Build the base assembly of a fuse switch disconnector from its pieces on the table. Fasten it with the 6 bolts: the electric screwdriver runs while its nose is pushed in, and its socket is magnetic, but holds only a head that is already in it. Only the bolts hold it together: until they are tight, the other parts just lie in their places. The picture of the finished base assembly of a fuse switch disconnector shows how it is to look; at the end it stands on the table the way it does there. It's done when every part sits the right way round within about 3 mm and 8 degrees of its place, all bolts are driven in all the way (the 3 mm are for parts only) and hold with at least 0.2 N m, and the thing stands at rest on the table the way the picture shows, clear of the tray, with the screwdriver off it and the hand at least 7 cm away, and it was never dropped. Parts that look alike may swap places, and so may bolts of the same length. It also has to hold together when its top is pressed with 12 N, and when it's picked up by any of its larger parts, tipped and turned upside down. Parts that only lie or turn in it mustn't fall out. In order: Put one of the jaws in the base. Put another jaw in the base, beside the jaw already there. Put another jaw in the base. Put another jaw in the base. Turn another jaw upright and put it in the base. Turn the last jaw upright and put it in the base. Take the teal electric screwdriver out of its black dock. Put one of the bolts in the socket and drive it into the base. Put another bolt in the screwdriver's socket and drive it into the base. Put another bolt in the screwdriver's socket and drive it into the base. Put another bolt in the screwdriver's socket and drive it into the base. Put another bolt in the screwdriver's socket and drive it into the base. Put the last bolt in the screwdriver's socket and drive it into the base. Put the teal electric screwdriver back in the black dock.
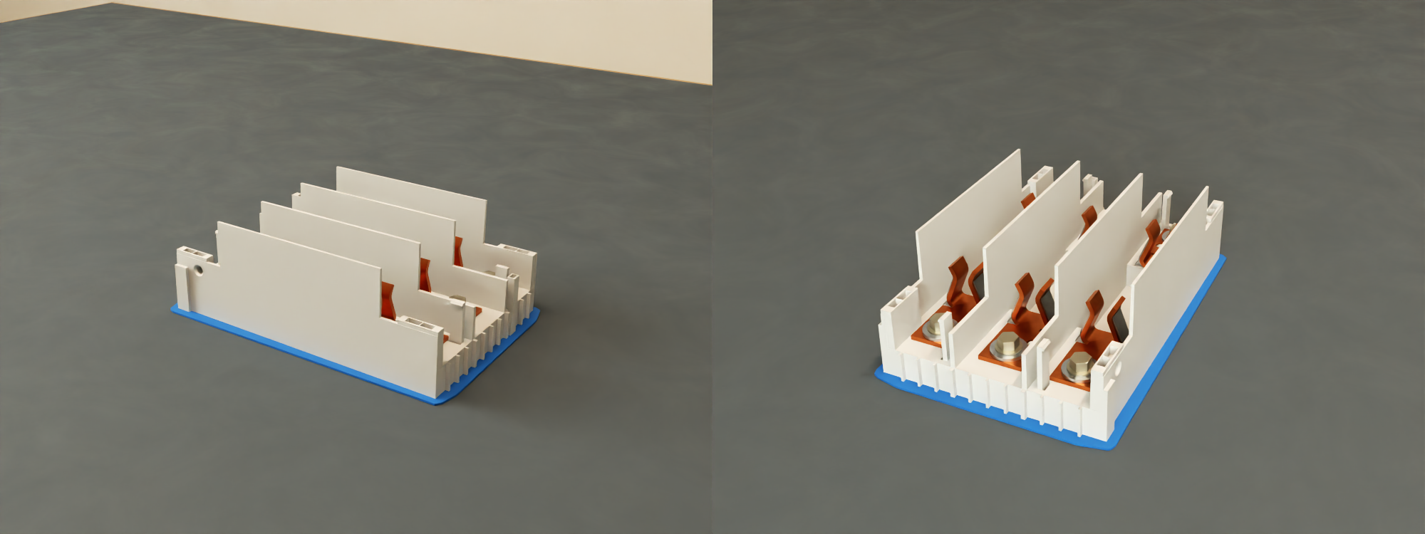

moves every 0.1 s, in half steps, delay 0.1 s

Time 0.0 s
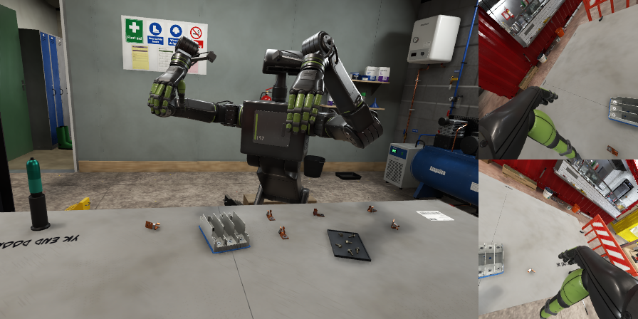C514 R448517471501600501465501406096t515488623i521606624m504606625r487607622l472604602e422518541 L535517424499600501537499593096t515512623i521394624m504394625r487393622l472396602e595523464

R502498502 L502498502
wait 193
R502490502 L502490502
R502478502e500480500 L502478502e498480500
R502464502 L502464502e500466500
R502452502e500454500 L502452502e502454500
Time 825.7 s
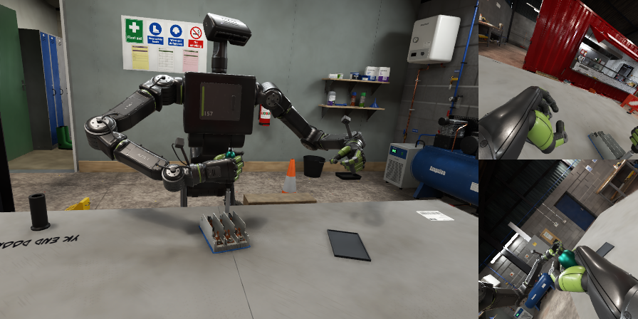C514 R502548469556491582581486443000t535564603i520538567m506537567r491533563l478531560e388536471 L581553470420541457461519590009t518470606i518436608m506456574r490460566l479461560e588553584

R451452489500514500500
R427466485500518500500l500508488
R409478482500522500500
R402484479500524500500
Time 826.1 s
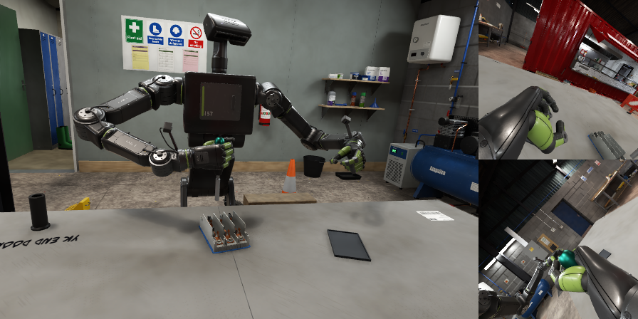C514 R493541467564491577575486436000t535564603i520538567m506537567r491533563l478531560e378532476 L581553470419541457461519590009t518470606i518436608m506456574r490460566l479461560e588553584

R398486479498526500500r498510491
R398488479498526500500
R400488479500526498500
R398488479500526498500
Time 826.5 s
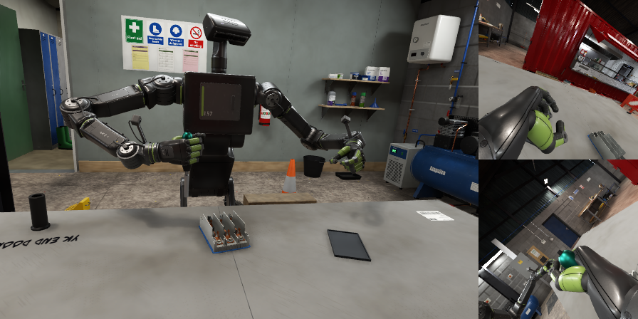C514 R471538461578491563561486422000t535564603i520538567m506537567r490533563l478531560e361525490 L581553470420541457461519590009t518470606i518436608m506456574r490460566l479461560e588553584

R396488476500526500500
R398488477500524500500
R400488477500524500500
R404488477498526500500
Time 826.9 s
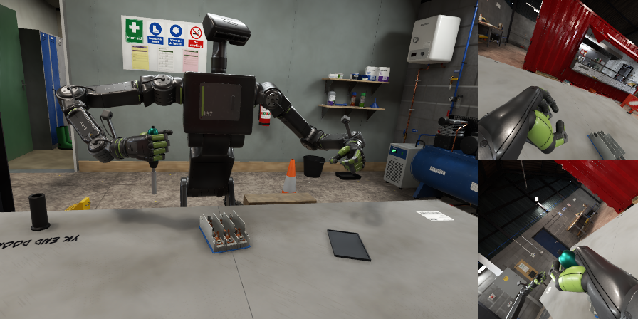C514 R449536455588491546544486412000t535564603i520538567m506537567r490533563l478531560e351516505 L581553470420541457461519590009t518470606i518436608m506456574r490460566l479461560e588553584

R404490477498526500500
R404490475500526498500
R404490473500526498500
R406488475500526500500
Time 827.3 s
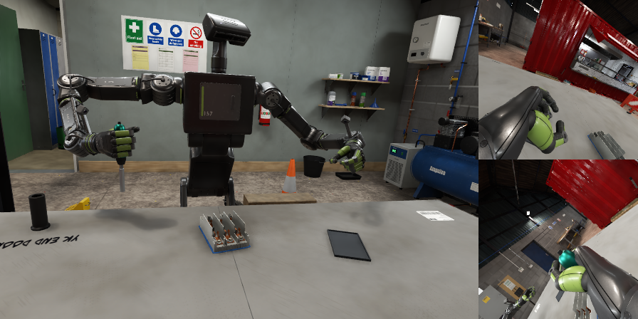C514 R426533448596490525523485404000t535564603i520538567m506537567r490533563l478531560e346505516 L581553470420541457461519590009t518470606i518436608m506456574r490460566l479461560e588553584

R406486475500526500500r499510490
R406486475500526500500
R406488477500526500500m500510492
R404488477500526500500e498486524
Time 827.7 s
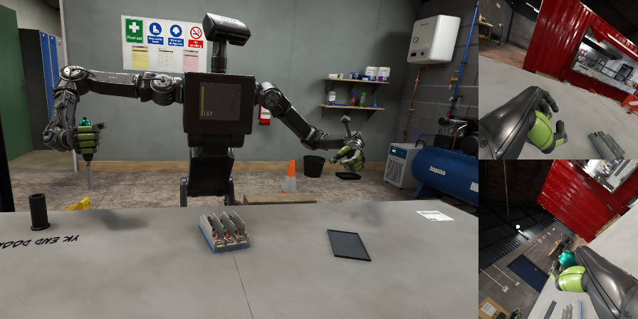C514 R407531442599490508506485401000t535564603i520538567m506537567r491533563l478531560e345499521 L581553470420541457461519590009t518470606i518436608m506456574r490460566l479461560e588553584

R404488477500526500500
R408488478500526500500m500509491r499511491
R414492478500524500500
R425500481500520500500
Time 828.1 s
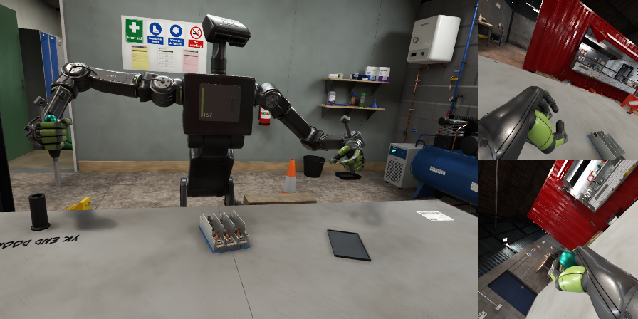C514 R386529436599489488487486402000t535564603i520538567m506538568r491533563l478531560e345497525 L581552470420541457461519590009t518470606i518436608m506456574r490460566l479461560e588553584

R443510485502516500500m500508490
R467520493502510500500
R486522499500506500500
R498520500l501508488
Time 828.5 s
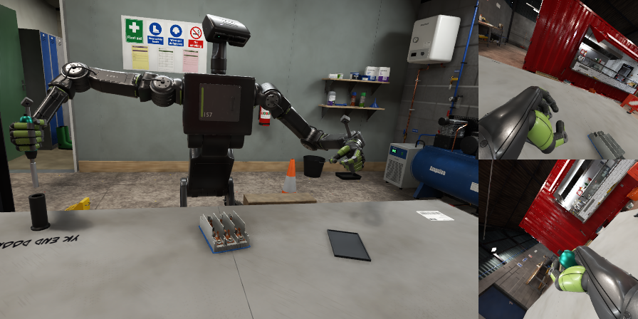C514 R372532433596489476475486404000t535564603i520538567m506537568r491533563l478531560e345498524 L581553470420541457461519590009t518470606i518436608m506456574r490460566l479461560e588553584

R502514500
hold
R502498500502500502500m500508490
hold
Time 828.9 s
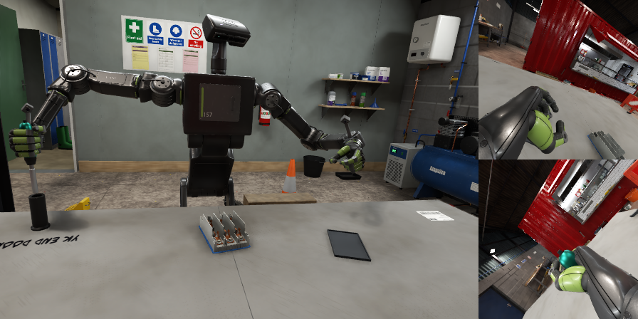C514 R372535433596488475474486404000t535564603i520538567m506537568r491533563l478531560e345499523 L581553470420541457461519590009t518470606i518436608m506456574r490460566l479461560e588553584

hold
Rm499509490
hold
Rl500508488
hold
hold
hold
Rm500509491
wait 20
Rm500509492
hold
hold
hold
Rm500509491r498511492
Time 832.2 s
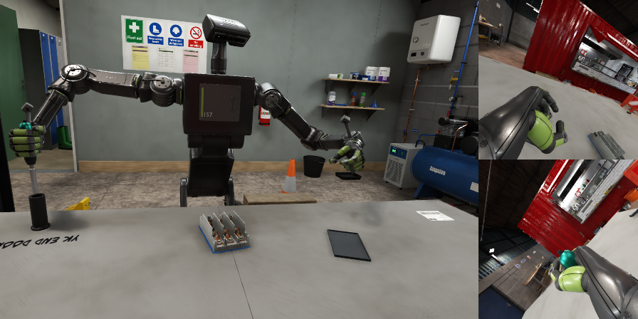C514 R372535433596489475474487404000t535564603i520538567m506537568r491533563l478531560e345499523 L581553470420541457461519590009t518470606i518436608m506456574r490460566l479461560e588553584

Ri501509490
hold
hold
hold
Rr499510491
Rm500508490
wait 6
Rm499509491
hold
hold
Rr499510490
hold
hold
hold
hold
Ri500508489m500509491
R504502502
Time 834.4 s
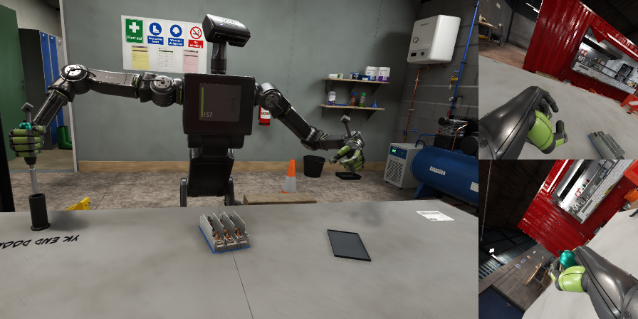C514 R372535433596489475474487404000t535564603i520538567m505537567r491533563l478531560e345499523 L581553470420541457461519590009t518470606i518436608m506456574r490460566l479461560e588553584

R504506502
R504508502
R502508500i501508489
R502510500
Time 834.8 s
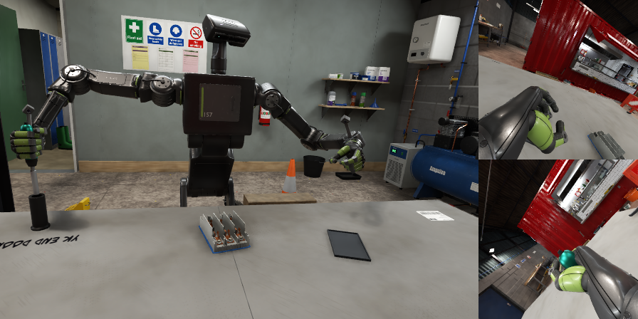C514 R373537433596489475474487404000t535564603i520538567m505537567r491533563l478531560e345499523 L581553470420541457461519590009t518470606i518436608m506456574r490460566l479461560e588553584

R502510500r499511491
R502510500
R502506500
hold
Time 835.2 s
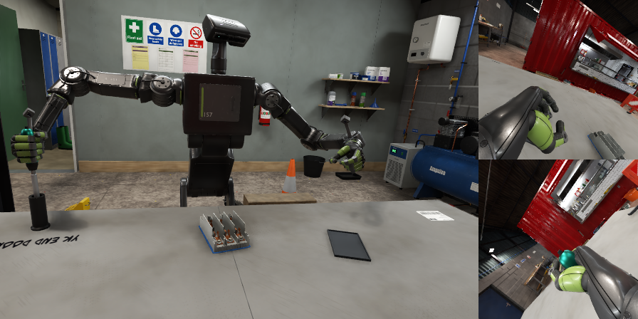C514 R373540433596489475474487404000t535564603i520538567m505537567r491533563l478531560e345501521 L581553470420541457461519590009t518470606i518436608m506456574r490460566l479461560e588553584

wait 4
R502502500
R502510500
R502522500
R502538502
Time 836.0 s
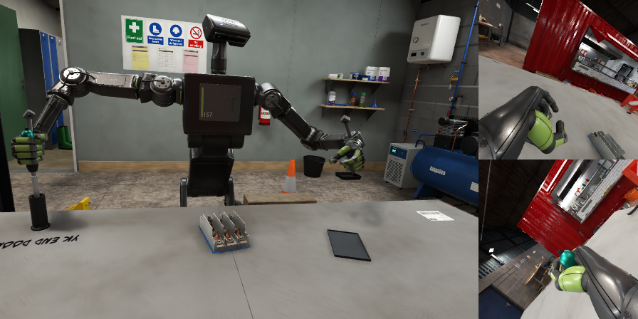C514 R373542433596489475474487404000t535564603i520538567m505537567r491533563l478531560e345503520 L581553470420541457461519590009t518470606i518436608m506456574r490460566l479461560e588553584

R500548502
R502552500
R502546500
R502538500
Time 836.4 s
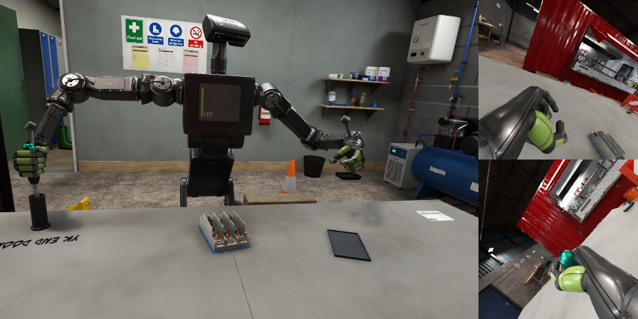C514 R373551433596489475474487404000t535564603i520538567m505537567r491533563l478531560e346508516 L581553470420541457461519590009t518470606i518436608m506456574r490460566l479461560e588553584

R500528500
R500520500
R502512500
R502508500
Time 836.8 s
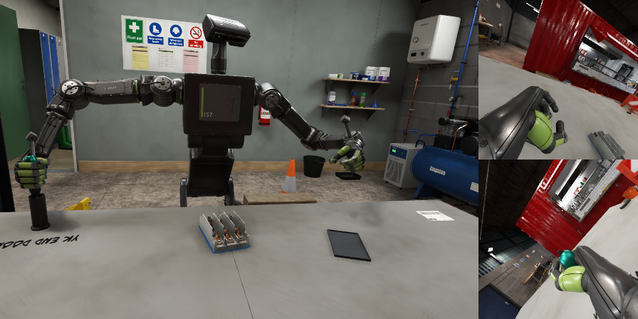C514 R372558433596489475474487404000t535564603i520538567m505537567r491533563l478531560e347513513 L581553470420541457461519590009t518470606i518436608m506456574r490460566l479461560e588553584

hold
hold
Rm500509491
hold
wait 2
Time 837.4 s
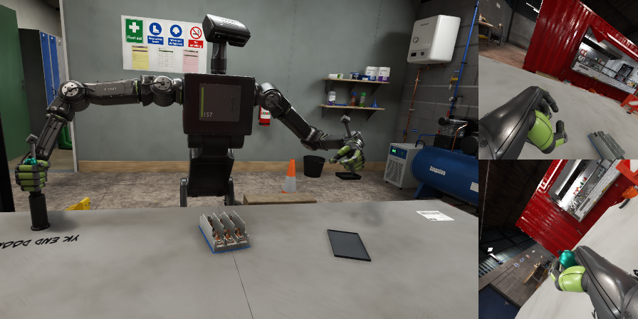C514 R372560433596489475474487404000t535564603i520538567m506537567r491533563l478531560e348514512 L581553470420541457461519590009t518470606i518436608m506456574r490460566l479461560e588553584

R502500500
R502504500
R500504500
R500494500
hold
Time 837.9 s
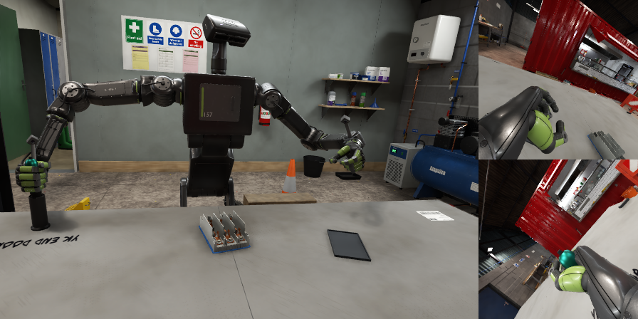C514 R373560433596489475474487404000t535564603i520538567m506537567r491533563l478531560e348515512 L581553470420541457461519590009t518470606i518436608m506456574r490460566l479461560e588553584

hold
R502498500
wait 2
Rr498510491
Rt500500501i500501501m500503498r499504496l500504496
Rt499489511i500496519m500501509r500502501l500504497
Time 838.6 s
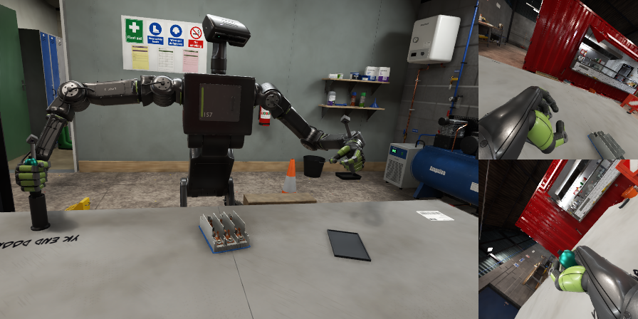C514 R373560433596489475474487404000t535564603i520538567m506537567r491533563l478531560e348514512 L581553470420541457461519590009t518470606i518436608m506456574r490460566l479461560e588553584

Rt496466522i501515548m499514537r499503524l501499508
Rt484437520i502550556m499544553r498525550l498513535
R502498500t483444511i503564539m498565545r496564554l494547545
Rt488461500i500548511m499555521r498564534l493567531
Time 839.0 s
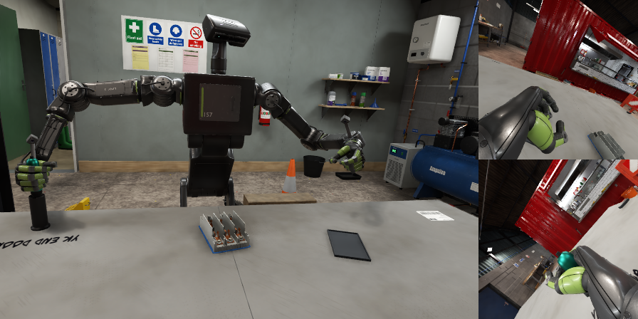C514 R372560433596489475474487404003t531532624i521551616m505549605r490535589l478531574e348514512 L581553470420541457461519590009t518470606i518436608m506456574r490460566l479461560e588553584

R502500500500500500500t492480496i499523497l495556507
R502498500t496490497i499511497m500511499r501515499
Rt497494498r500511498l502510496
Rl502506497
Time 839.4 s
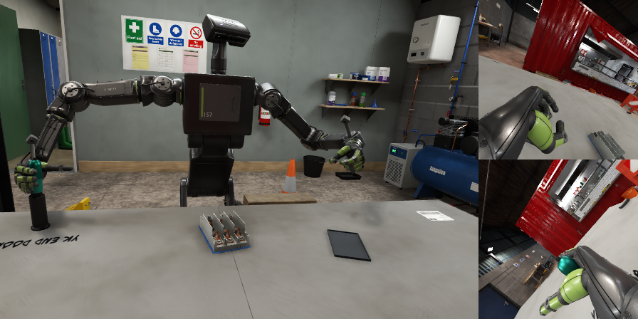C514 R372560433596489475474486404096t516490624i521603625m504604626r488599623l470599606e348514512 L581553470420541457461519590009t518470606i518436608m506456574r490460566l479461560e588553584

hold
R500498502l500503498
R494498503
R486498505
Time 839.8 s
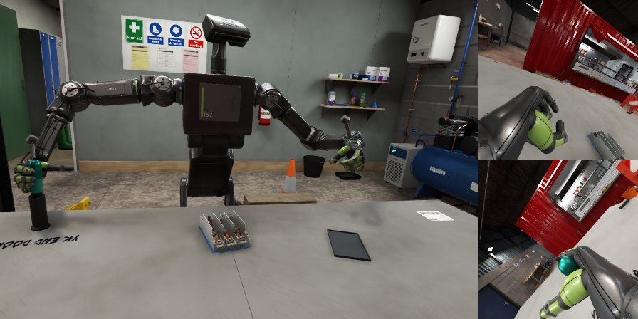C514 R372560433596489475474486404096t515488623i521605624m504606625r488607622l472604602e348514512 L581553470420541457461519590009t518470606i518436608m506456574r490460566l479461560e588553584

R475498510
R463498513l500499501
R448498515
R438498518l500500501
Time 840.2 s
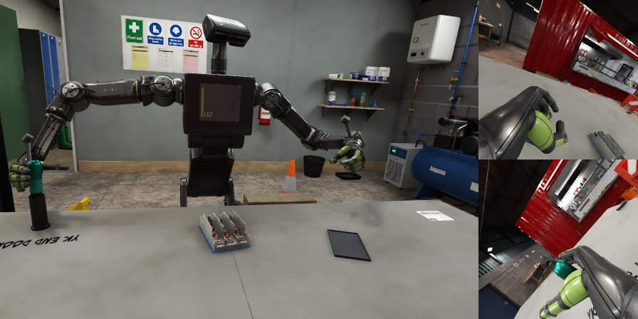C514 R365560435596489475474487404096t515488623i521605624m504606625r488607622l472604602e348515512 L581553470420541457461519590009t518470606i518436608m506456574r490460566l479461560e588553584

R432500522l500501500
R436500520
R442500515
R455498510
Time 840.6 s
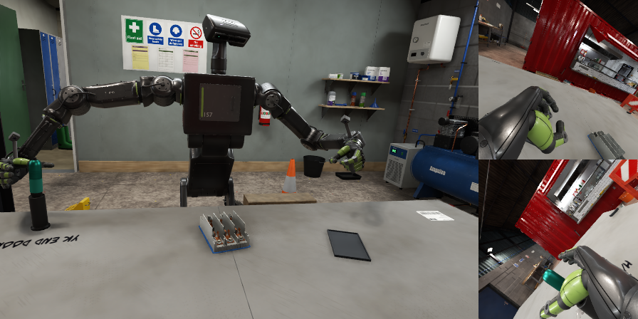C514 R352560439596490475474487404096t515488623i521605624m504606625r487607622l472604602e349519511 L581553470420541457461519590009t518470606i518436608m506456574r490460566l479461560e588553584

R471498507
R486498503
R496498502
hold
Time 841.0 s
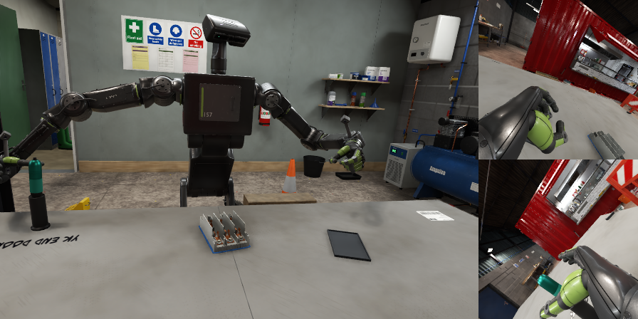C514 R345560441596489475474487404096t515488623i521605624m504606625r487607622l472604602e350524510 L581553470420541457461519590009t518470606i518436608m506456574r490460566l479461560e588553584

hold
hold
hold
hold
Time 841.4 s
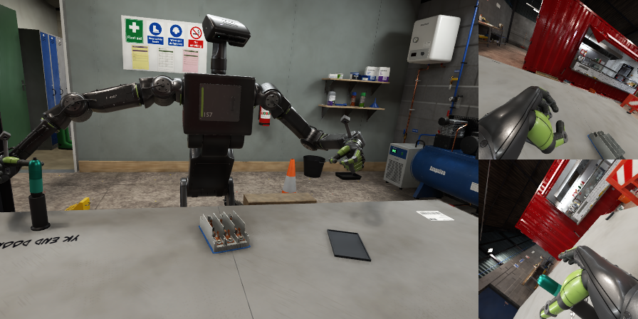C514 R345560441596489475474486404096t515488623i521605624m504606625r487607622l472604602e350524510 L581553470420541457461519590009t518470606i518436608m506456574r490460566l479461560e588553584

hold
hold
hold
hold
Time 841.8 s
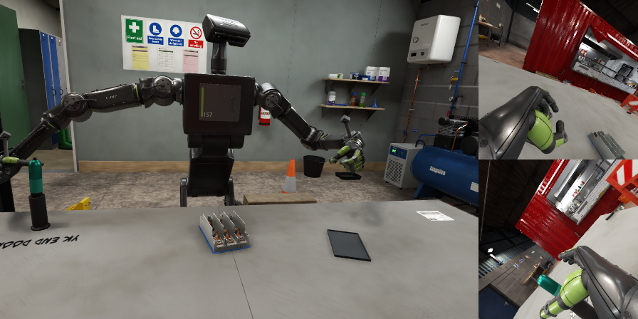C514 R345560441596489475474486404096t515488623i521605624m504606625r487607622l472604602e350524510 L581553470420541457461519590009t518470606i518436608m506456574r490460566l479461560e588553584

done
